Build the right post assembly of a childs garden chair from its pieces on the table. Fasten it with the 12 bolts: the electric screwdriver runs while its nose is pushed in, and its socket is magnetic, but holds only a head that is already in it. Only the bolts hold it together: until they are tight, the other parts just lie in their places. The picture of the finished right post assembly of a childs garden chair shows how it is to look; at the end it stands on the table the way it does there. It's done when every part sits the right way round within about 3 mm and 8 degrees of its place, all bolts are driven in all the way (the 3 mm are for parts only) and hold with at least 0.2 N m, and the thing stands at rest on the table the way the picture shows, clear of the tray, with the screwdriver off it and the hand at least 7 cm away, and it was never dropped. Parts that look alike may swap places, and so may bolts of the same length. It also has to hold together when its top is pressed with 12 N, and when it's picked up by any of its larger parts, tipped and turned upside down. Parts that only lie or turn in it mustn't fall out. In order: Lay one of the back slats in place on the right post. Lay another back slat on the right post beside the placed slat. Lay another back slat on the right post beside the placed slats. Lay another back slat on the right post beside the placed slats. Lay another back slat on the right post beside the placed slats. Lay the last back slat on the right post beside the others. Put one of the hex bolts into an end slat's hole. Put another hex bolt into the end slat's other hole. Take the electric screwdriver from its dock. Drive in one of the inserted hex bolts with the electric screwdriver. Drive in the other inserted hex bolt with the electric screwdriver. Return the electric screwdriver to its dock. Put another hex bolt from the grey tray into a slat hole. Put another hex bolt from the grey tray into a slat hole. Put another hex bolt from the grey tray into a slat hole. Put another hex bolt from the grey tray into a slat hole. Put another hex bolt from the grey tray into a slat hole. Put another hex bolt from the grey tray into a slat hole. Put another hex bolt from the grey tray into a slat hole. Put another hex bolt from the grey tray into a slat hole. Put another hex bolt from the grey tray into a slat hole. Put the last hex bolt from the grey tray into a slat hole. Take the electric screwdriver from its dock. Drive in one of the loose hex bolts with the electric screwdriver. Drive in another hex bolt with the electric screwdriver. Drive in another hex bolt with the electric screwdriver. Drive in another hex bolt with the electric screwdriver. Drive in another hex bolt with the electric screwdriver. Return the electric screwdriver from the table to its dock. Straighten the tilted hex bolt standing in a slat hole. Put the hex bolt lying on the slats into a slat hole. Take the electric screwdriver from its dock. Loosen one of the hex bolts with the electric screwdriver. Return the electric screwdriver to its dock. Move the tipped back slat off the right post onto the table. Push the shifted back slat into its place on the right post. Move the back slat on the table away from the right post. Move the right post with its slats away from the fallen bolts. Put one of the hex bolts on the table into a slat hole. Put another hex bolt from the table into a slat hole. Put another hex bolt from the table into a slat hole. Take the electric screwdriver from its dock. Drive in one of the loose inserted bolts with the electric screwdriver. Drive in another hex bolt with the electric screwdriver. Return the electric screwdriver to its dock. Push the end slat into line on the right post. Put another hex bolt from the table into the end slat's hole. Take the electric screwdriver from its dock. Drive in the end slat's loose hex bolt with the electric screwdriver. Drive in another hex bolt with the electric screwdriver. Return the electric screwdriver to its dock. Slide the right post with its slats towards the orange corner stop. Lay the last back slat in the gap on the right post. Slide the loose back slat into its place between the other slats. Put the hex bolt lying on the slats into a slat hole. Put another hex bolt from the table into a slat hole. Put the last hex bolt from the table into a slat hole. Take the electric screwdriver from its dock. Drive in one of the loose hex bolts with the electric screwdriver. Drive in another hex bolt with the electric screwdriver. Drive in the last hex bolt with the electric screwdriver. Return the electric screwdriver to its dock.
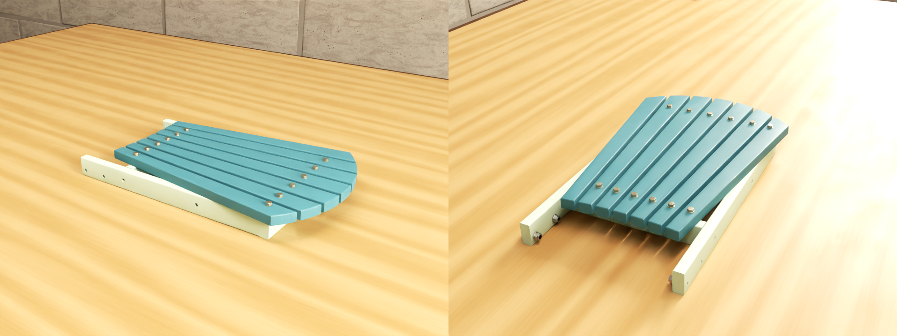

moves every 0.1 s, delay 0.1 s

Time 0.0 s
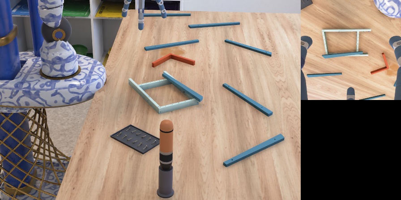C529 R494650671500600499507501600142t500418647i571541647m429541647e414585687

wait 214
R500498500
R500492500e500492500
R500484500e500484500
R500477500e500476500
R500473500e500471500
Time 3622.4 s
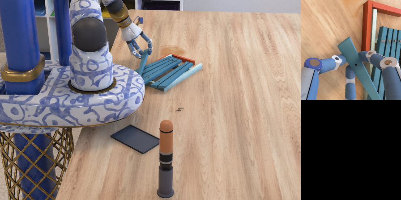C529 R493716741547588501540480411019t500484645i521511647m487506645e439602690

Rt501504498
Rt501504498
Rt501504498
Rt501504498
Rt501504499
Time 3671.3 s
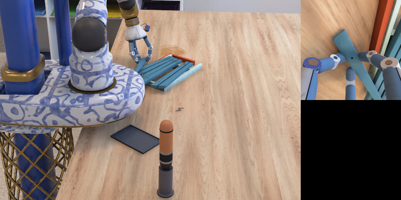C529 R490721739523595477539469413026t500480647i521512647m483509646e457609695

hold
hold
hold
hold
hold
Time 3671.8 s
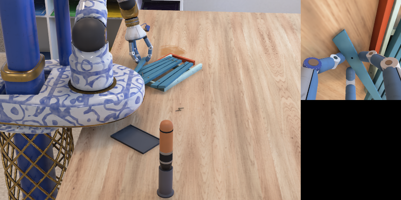C529 R490721739523595477539469413026t500480647i521512647m483509646e457609695

hold
hold
hold
hold
Ri492496497
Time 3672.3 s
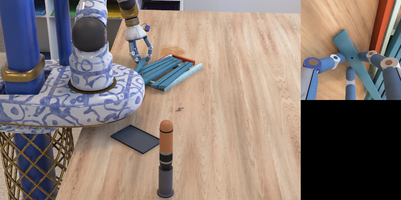C529 R490721739523595477539469413026t500480647i521512647m483509646e457609695

hold
hold
hold
hold
hold
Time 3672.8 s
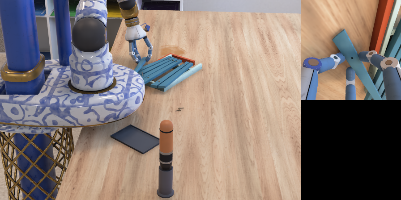C529 R490721739523595477539469413026t500480647i521512647m483509646e457609695

hold
Rm504501499
hold
hold
hold
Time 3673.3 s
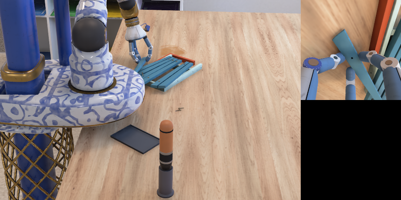C529 R490721739523595477539469413026t500480647i521512647m483509646e457609695

hold
hold
hold
hold
hold
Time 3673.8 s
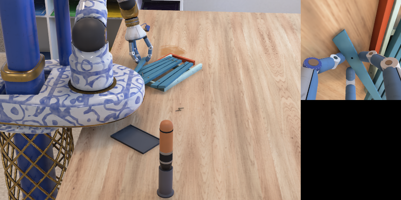C529 R490721739523595477539469413026t500480647i521512647m483509646e457609695

hold
hold
hold
hold
hold
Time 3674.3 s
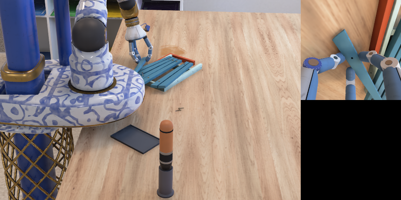C529 R490721739523595477539469413026t500480647i521512647m483509646e457609695

hold
hold
Ri491496497
hold
hold
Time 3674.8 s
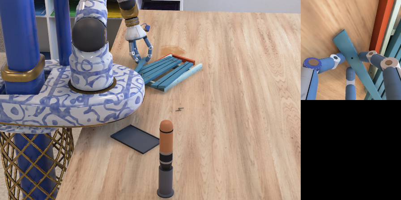C529 R490721739523595477539469413026t500480647i521512647m483509646e457609695

hold
hold
hold
hold
hold
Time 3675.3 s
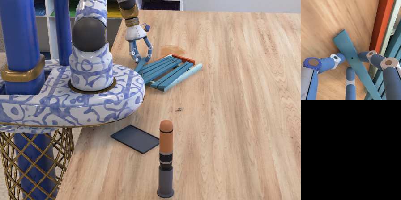C529 R490721739523595477539469413026t500480647i521512647m483509646e457609695

hold
hold
hold
hold
hold
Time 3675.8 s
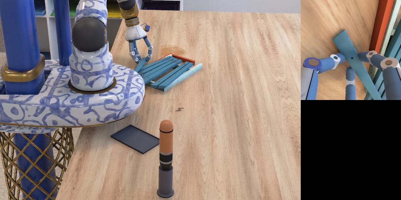C529 R490721739523595477539469413026t500480647i521512647m483509646e457609695

hold
hold
hold
hold
hold
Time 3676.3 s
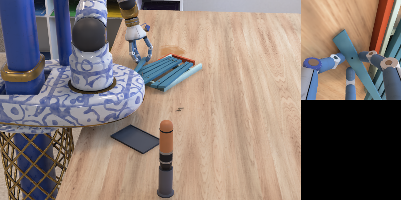C529 R490721739523595477539469413026t500480647i521512647m483509646e457609695

hold
hold
hold
hold
hold
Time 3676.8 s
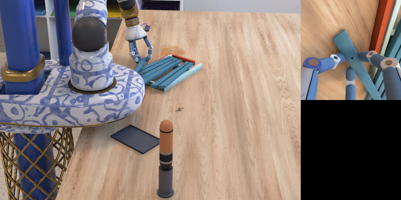C529 R490721739523595477539469413026t500480647i521512647m483509646e457609695

hold
hold
hold
hold
hold
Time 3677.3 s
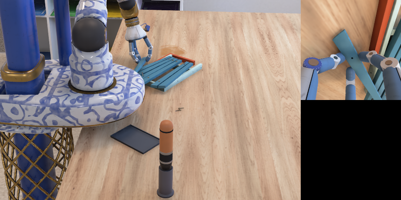C529 R490721739523595477539469413026t500480647i521512647m483509646e457609695

hold
Ri492495496
hold
hold
hold
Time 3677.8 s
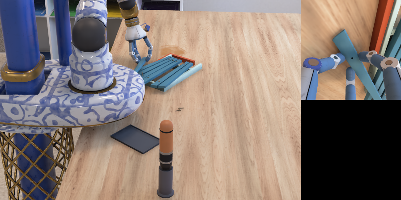C529 R490721739523595477539469413026t500480647i521512647m483509646e457609695

hold
hold
hold
hold
hold
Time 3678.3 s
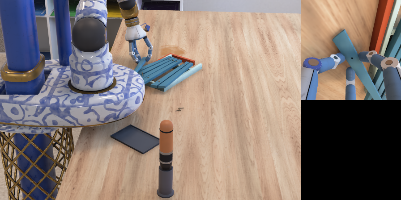C529 R490721739523595477539469413026t500480647i521512647m483509646e457609695

hold
hold
hold
hold
hold
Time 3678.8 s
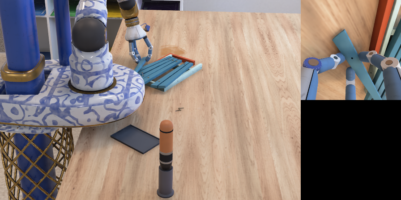C529 R490721739523595477539469413026t500480647i521512647m483509646e457609695

hold
hold
hold
hold
hold
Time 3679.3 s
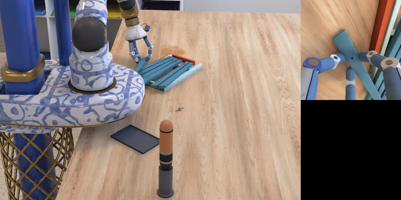C529 R490721739523595477539469413026t500480647i521512647m483509646e457609695

hold
hold
hold
hold
Ri492496497
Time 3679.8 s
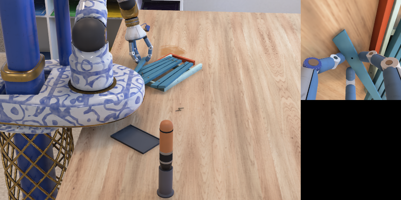C529 R490721739523595477539469413026t500480647i521512647m483509646e457609695

hold
hold
hold
hold
hold
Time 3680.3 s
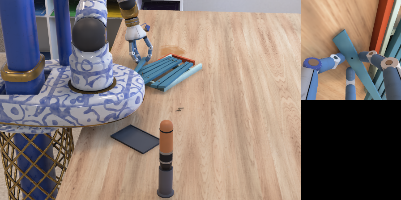C529 R490721739523595477539469413026t500480647i521512647m483509646e457609695

hold
hold
hold
hold
hold
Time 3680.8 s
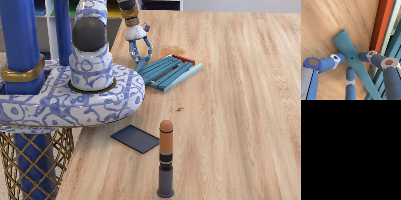C529 R490721739523595477539469413026t500480647i521512647m483509646e457609695

hold
hold
hold
hold
Rt500502499i491495497m505500498
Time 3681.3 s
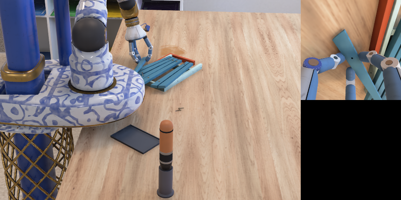C529 R490721739523595477539469413026t500480647i521512647m483509646e457609695

R500498500
R500497500
R501495500501500500500m505501498
R501495500502500499500
R500494500
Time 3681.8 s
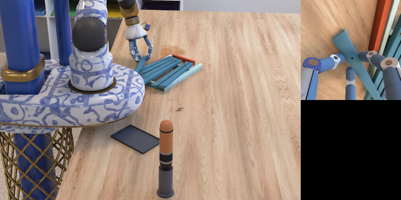C529 R491720739523595478539470413026t500480646i521512647m483509646e457608695

R501494500502501500500
R505494499502503502500
R509495499503504503500m505501499
R510495499504505504500
R511494498504506504500
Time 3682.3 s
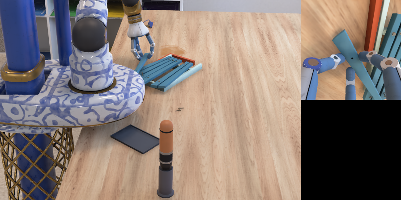C529 R493717739520596481536475410026t500480646i521512647m483509646e459605693

R511493498505506504500
R511494498505506504500
R511494497505506504500i491495496
R511494497505506504500
R511495496505506504500
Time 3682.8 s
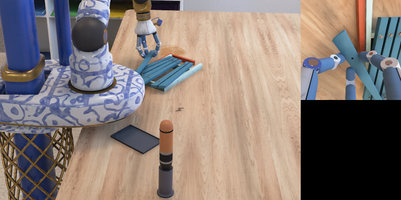C529 R498714738511599488527485405026t500480646i520512647m483509646e466601690

R510495496504505503500
R508495497504505503500
R508495497504505503500
R508495496504504503500
R507497496503503502500
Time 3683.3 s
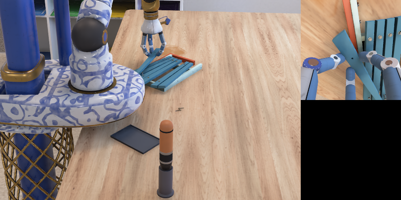C529 R503712737504600495518494402026t500480646i520512647m483509646e472598686

R506499497502503501500
R504500498
R503500499500501500500
R502501499
hold
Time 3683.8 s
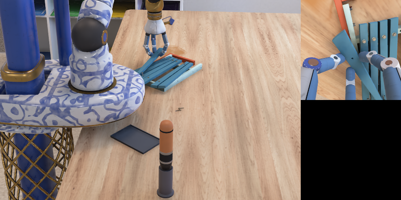C529 R506712736502600497515497401026t500480646i520512647m483509646e474596684

hold
hold
hold
R500499500
hold
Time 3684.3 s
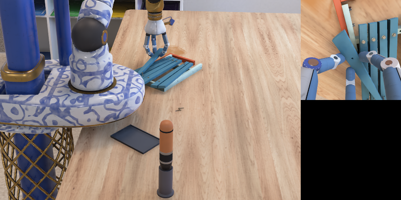C529 R506712736502600497515497401026t500480646i520512647m483509646e474597684

Ri491494496
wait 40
Ri491495496
hold
hold
hold
hold
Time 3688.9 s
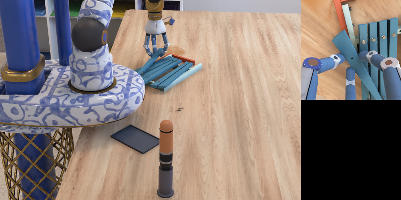C529 R506712736502600497515497401026t500480646i520512647m483509646e474597684

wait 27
Ri491494496
hold
hold
R499500499499500500500
R498502499499499500500
R497503499499499500500
R497503499498498501500
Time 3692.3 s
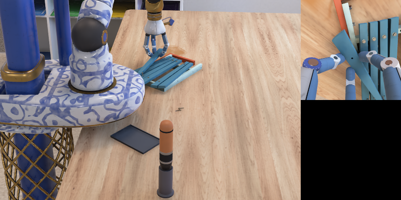C529 R505712736502600496516496401026t500480646i521512647m483509646e474597685

R497503499
R497504500499499501500
R497503500499499500500
R498502499499499500500i491495496
R498502499499499500500
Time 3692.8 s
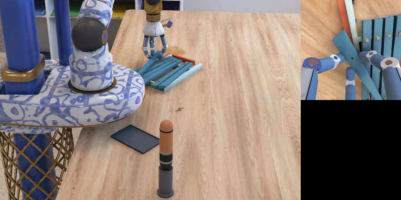C529 R504714735502600493518493402026t500480646i521512647m483509646e474598686

R498502499499499501500
R498502500499499501500
R498502499499499500500
hold
R499501499
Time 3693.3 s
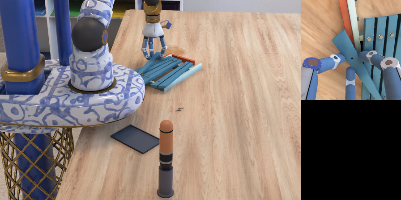C529 R503715735501600492520492402026t500480646i521512647m483509646e474599687

hold
R500501500
R500501500
hold
hold
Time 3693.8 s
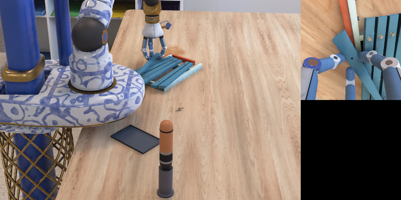C529 R503716735501600492520492402026t500480646i520512647m483509646e474599687

hold
hold
hold
hold
hold
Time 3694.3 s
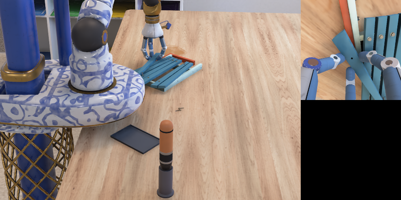C529 R503716735501600492520492402026t500480646i520512647m483509646e474599687

hold
hold
hold
hold
hold
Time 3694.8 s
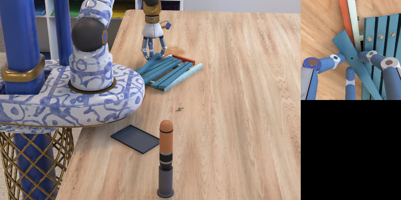C529 R503716735501600492520492402026t500480646i520512647m483509646e474599687

hold
hold
hold
hold
hold
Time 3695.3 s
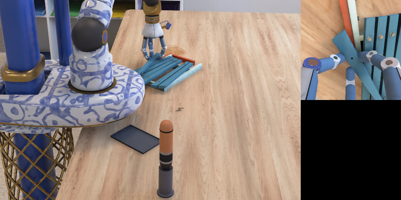C529 R503716735501600492520492402026t500480646i520512647m483509646e474599687

hold
hold
hold
hold
hold
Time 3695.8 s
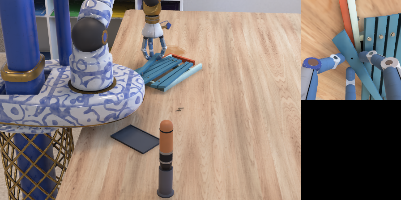C529 R503716735501600492520492402026t500480646i520512647m483509646e474599687

hold
hold
hold
hold
hold
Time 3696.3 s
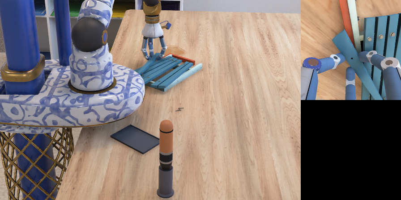C529 R503716735501600492520492402026t500480646i520512647m483509646e474599687

hold
hold
hold
hold
hold
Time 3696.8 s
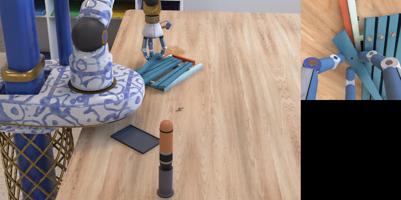C529 R503716735501600492520492402026t500480646i520512647m483509646e474599687

hold
hold
hold
hold
hold
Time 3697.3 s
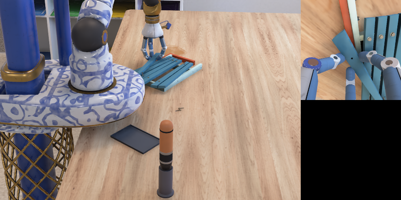C529 R503716735501600492520492402026t500480646i520512647m483509646e474599687

hold
hold
hold
hold
hold
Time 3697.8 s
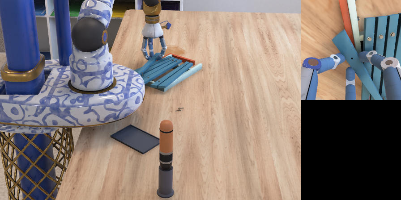C529 R503716735501600492520492402026t500480646i520512647m483509646e474599687

hold
hold
hold
hold
hold
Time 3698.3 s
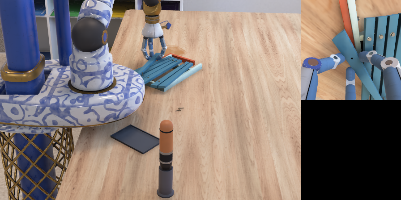C529 R503716735501600492520492402026t500480646i520512647m483509646e474599687

hold
hold
hold
hold
hold
